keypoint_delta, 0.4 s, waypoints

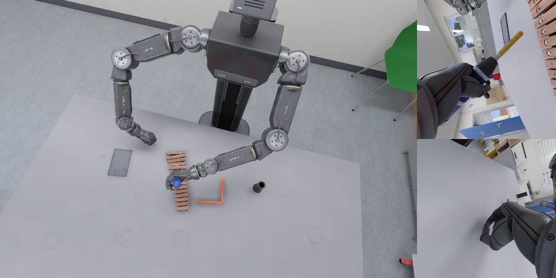R -267 1128 457, 1 95 -31, 100 -1 1, 0, tips 15 34 89, 16 44 91, 6 38 55, -8 35 49, -18 34 45. L -116 977 187, -51 45 -74, 86 18 -48, 0, tips 14 -48 101, 18 -59 104, 4 -34 103, -10 -49 102, -23 -47 90. Base. Camera 1137, 5 92 40, 100 -5 0

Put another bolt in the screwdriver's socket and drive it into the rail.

R501504464497512571497512571t500501499i500497499m500500500r500500500l500500500 L500499500500501501500501501t500488494i500503500m501505497l500500500 B500500500
